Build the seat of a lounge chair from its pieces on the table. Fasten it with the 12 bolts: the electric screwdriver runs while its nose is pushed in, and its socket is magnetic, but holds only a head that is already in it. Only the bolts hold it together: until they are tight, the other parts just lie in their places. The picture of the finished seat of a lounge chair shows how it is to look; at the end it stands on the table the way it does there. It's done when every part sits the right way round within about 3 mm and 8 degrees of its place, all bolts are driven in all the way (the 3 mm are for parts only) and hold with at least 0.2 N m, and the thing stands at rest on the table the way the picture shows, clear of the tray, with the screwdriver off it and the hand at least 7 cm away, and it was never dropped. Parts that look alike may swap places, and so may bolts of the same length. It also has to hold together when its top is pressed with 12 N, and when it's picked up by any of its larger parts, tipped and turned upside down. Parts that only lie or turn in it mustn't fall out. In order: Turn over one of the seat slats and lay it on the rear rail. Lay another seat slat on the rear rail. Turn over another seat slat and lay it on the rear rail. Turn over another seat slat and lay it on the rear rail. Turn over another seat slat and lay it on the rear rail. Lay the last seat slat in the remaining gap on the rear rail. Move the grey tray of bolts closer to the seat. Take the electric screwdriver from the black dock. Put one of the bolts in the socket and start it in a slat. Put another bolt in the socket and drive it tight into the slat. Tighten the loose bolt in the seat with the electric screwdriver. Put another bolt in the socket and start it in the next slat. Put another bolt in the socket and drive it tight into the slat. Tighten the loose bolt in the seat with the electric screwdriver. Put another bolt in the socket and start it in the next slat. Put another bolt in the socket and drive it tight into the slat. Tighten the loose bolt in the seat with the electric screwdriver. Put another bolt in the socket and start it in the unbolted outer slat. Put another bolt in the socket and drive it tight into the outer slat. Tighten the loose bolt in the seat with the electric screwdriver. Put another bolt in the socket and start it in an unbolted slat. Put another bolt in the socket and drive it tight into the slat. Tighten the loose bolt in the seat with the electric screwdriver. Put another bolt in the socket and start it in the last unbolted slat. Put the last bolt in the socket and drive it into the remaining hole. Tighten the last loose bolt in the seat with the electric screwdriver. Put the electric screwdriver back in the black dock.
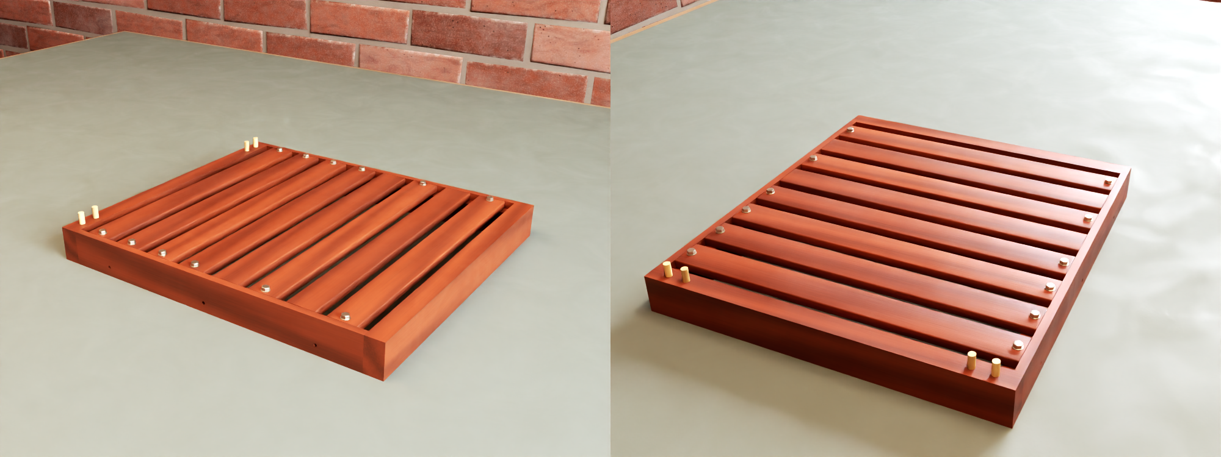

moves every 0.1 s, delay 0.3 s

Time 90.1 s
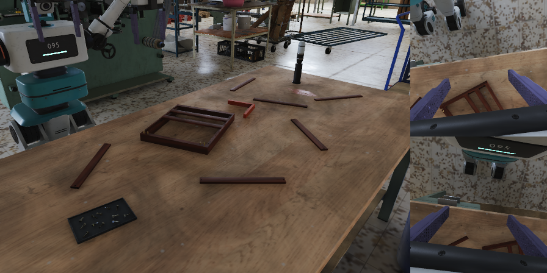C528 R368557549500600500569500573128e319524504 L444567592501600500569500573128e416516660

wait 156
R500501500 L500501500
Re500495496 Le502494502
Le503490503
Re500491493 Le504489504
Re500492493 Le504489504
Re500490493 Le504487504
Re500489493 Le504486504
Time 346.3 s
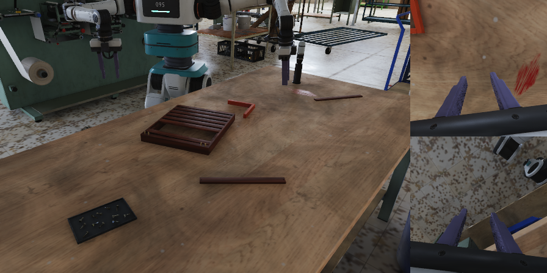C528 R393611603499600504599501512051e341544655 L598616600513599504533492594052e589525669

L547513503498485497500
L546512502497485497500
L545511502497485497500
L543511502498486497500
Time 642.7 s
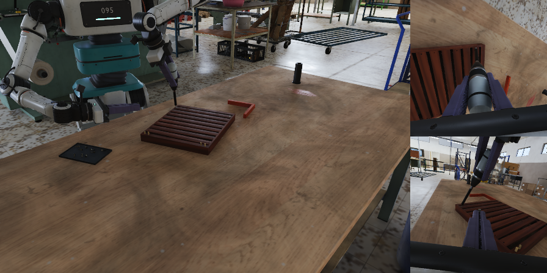C528 R440616525586510550550500413001e320600535 L474597547533589533520459589037e494520584

L471477479489522507500
L469476478489523507500e497487505
L467476477488524506500
L467476477488524504500
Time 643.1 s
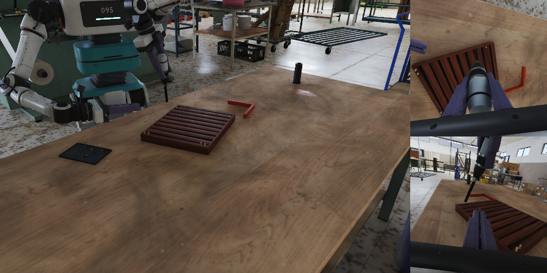C528 R440616525586510550550500413001e320600535 L464588540530594514545473585037e493513586

L470480480489522503500
L475484483490519502500
L481490488492514502500
L487494491494510501500
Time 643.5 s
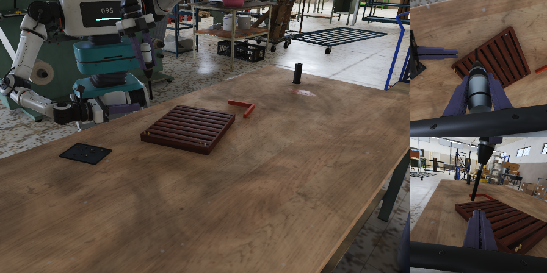C528 R440616525586511550550500413001e320600535 L450578530523596487574491566037e492509588

L493499495496505500500
L497501499499502500500
L499501500
hold
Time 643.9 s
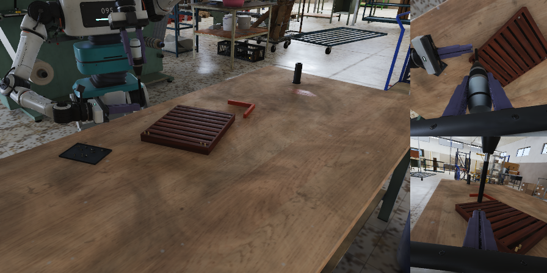C528 R440616525586511550550500413001e320600535 L443574525518594472586499551037e492508588

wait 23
L499499499
L497500498
L495502497
L495503497
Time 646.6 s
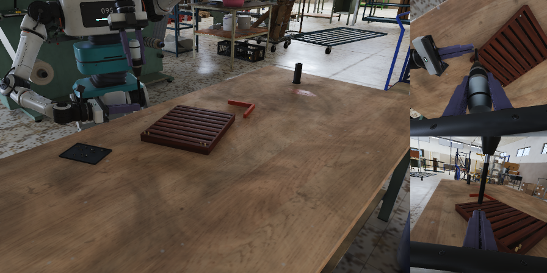C528 R440616525586511550550500413001e320600535 L443575524517594471586499550037e492508588

L496504498
R500499500 L498504499
L499504500
L500505500
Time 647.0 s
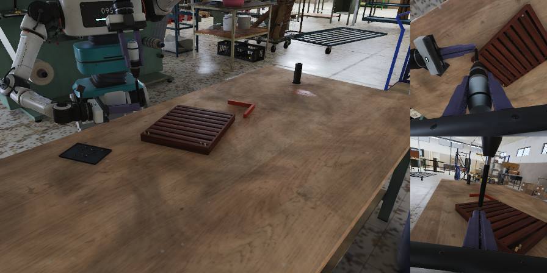C528 R440616525586511550550500413001e320600535 L441576523517594472586499550037e490508586

L500506500
L500507501
L500506501499500500500
L500505501
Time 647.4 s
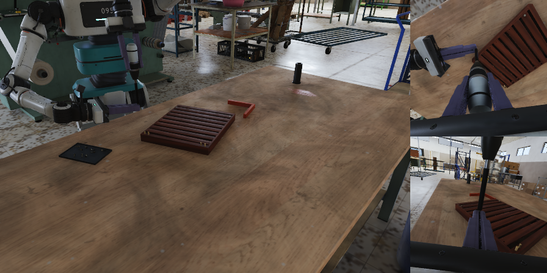C528 R440617525586511549550500413001e320600535 L440578523517594472587499550037e490509585

L500503500
L500501500
L500499500
L500498500
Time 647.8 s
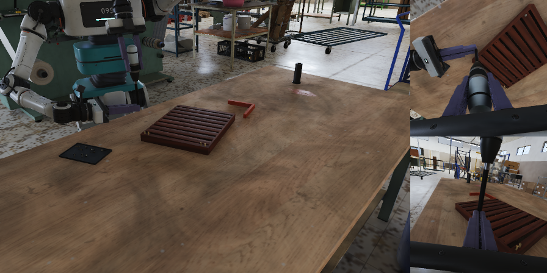C528 R440617525586512549550500413001e320600535 L441579523518594471586499550037e490510585

L500499500e500497501
hold
hold
hold
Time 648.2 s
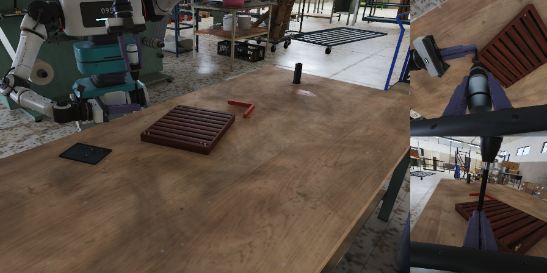C528 R440616525586511549550500413001e320600535 L441578523518594471586499550037e490509586

hold
hold
hold
hold
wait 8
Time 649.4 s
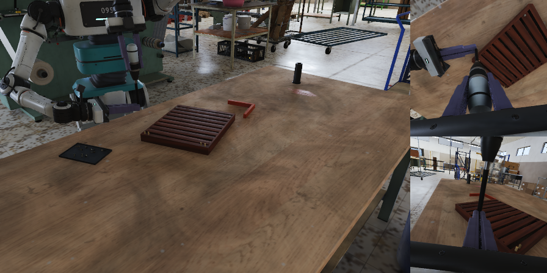C528 R440616525586511549550500413001e320600535 L441578523517594471586499550037e490509586

hold
hold
hold
hold
R500499500500500499520
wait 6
R497501499 L500496500
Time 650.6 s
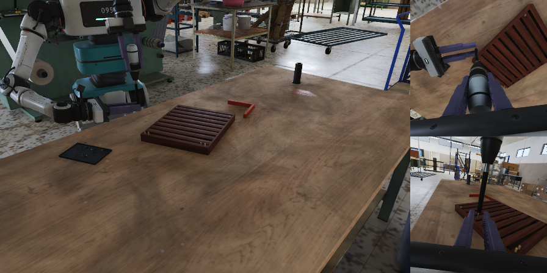C528 R440616525586510549550499413021e320600535 L441579523517594471586499550037e490509586

R494500497 L500494500
R490500494500500503500 L501493501
R486501492500501506487 L504492503
R482502488501501510500 L509493507
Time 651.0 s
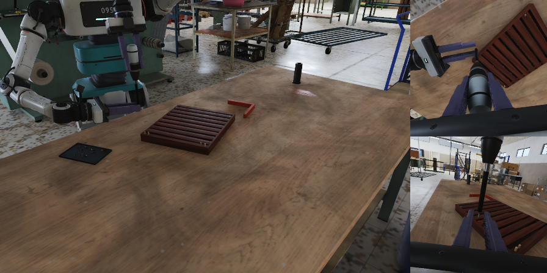C528 R439616525586510549550500413021e320600535 L441578523517594471587500550037e490509586

R479504486501502514500 L513496512
R478506484500503519500 L520502517
R478507483500504523500 L526506520
R478508482500505524500 L530510523
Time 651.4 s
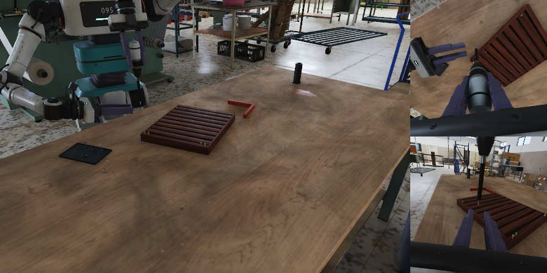C528 R432616520585520548548506413021e315596532 L443576525517594471587500550037e492508588

R478508483500505524500 L531512524
R478507483500506524500 L529514524e522508530
R477507483499508524500 L527514522
R476508482498509524500 L521514518
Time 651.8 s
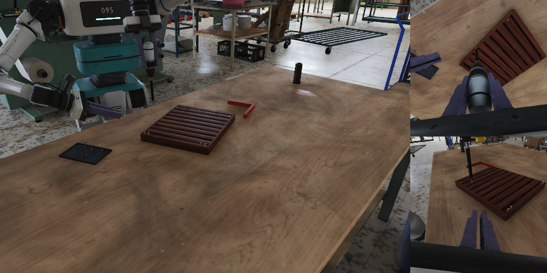C528 R423620513577548543538520410007e308585525 L455579534517594470587500550037e502510598

R476506481498509523500 L516515513
R476506481497510523500 L510514508
R476506481496511523500 L505512505
R475505481495512522500 L501508502
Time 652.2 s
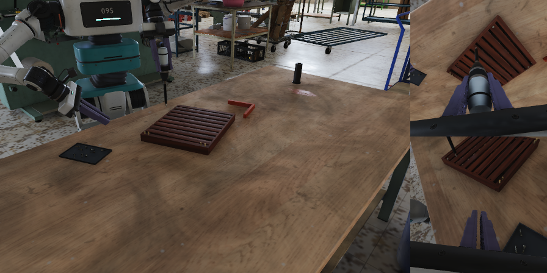C528 R412623505559573533517529406007e306575519 L466586543517594470587500550037e511515610

R475505481495512521500 L500505501
R475504482494512521500
R476504482493512521500
R477506484493512518500
